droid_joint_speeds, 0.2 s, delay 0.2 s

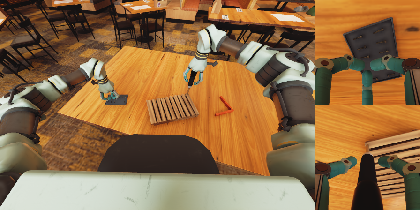R joints 90 30 -89 72 -125 108 38, 604 -199 165, 3 2 -100, -87 50 -1, 43, tips 0 -30 147, 26 15 147, -25 15 146. L joints 70 45 -78 81 -136 104 15, 549 322 44, 0 0 -100, 97 22 0, 12, tips 0 14 132, 12 -7 132, -12 -7 133. Torso joints 332. Base. Camera 93 4 598, 59 1 -81, 2 -100 0

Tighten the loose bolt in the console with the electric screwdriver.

[0.00, 0.00, 0.00, 0.00, 0.00, 0.00, 0.00, 0.81, 0.000, 0.021, 0.000, -0.016, -0.010, 0.000, 0.015, -0.009, 0.000, 0.00, 0.00, 0.00, 0.00, 0.00, 0.00, 0.00, 0.92, 0.000, 0.000, 0.000, 0.000, 0.000, 0.000, 0.000, 0.000, 0.000, 0.000, 0.000, 0.000, 0.00]
